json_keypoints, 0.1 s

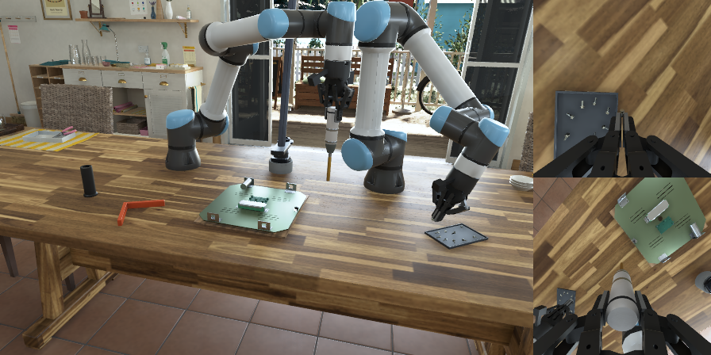R 366 238 1096, 1 -1 -100, -67 -74 0, 35. L 385 569 821, -4 -32 -95, -74 -63 25, 2. Camera 1522 347 1338, -90 -24 -37, -26 96 1
{"right": {"points": [364.6, 239.1, 1215.7, 384.9, 258.5, 1095.8, 347.6, 217.4, 1095.7]}, "left": {"points": [389.4, 608.0, 934.6, 376.6, 562.5, 823.8, 392.6, 576.2, 818.4]}}

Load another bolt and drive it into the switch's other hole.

{"right": {"points": [364.9, 241.7, 1207.6, 380.7, 256.7, 1087.7, 351.9, 224.9, 1087.6]}, "left": {"points": [390.0, 595.2, 930.9, 375.2, 537.2, 826.5, 391.4, 547.3, 820.5]}}
